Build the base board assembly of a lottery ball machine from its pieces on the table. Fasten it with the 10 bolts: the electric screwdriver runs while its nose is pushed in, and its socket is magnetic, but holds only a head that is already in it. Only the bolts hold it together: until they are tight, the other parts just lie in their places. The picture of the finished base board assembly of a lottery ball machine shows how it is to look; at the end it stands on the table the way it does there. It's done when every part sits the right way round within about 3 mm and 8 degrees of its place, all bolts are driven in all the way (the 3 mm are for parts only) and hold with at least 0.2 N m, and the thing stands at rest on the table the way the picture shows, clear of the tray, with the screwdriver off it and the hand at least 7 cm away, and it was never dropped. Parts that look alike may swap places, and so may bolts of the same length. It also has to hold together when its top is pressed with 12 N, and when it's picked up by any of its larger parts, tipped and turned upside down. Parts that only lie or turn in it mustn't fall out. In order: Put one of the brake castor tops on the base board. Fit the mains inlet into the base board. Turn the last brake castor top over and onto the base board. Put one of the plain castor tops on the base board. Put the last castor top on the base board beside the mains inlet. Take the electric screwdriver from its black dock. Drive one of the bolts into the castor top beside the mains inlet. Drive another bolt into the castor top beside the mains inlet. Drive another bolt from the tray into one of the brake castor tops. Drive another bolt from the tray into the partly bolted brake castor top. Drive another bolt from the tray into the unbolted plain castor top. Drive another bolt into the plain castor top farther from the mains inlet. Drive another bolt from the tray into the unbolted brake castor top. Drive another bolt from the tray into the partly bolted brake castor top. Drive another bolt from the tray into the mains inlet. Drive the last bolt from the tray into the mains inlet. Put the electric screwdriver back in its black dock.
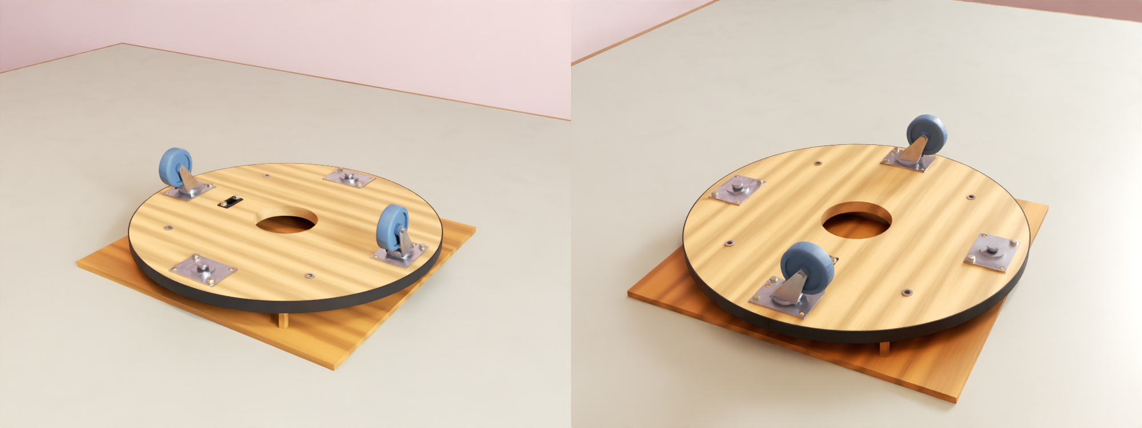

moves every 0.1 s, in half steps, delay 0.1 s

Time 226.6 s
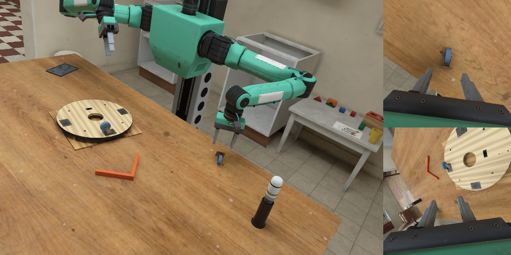C530 R437611558530577443465564568044e365596659 L563665504499600500401499514061e641606557

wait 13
L502500502498500500497
L503510503
L505522505500500500493
L505532505
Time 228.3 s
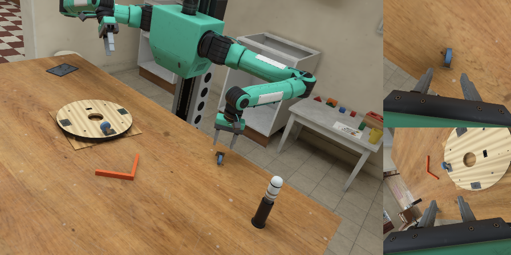C530 R436611558530577443465564568044e365596659 L563667505499600500401499514051e641605557

L503538505500500500496
L503536507
L501528504498500500500
L502518502
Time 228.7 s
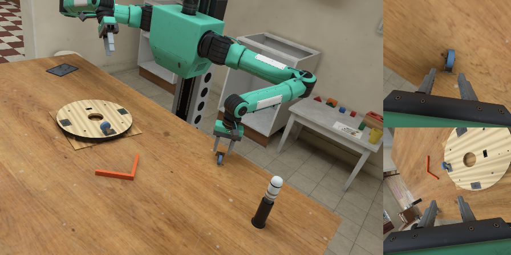C530 R436611558530577443465564568044e365596659 L564675505499600500401499514047e641605557

L500510502
hold
hold
L502498502500498500460
